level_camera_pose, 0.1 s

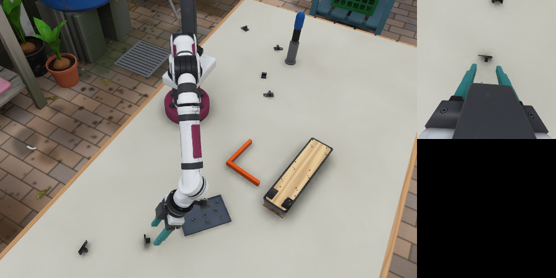R -141 956 437, -45 89 -9, -21 -1 98, 46. Camera 1764, 0 78 63, 100 -1 0
R465739359455589491479499598046

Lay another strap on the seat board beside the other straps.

R462741359454588490479500598046
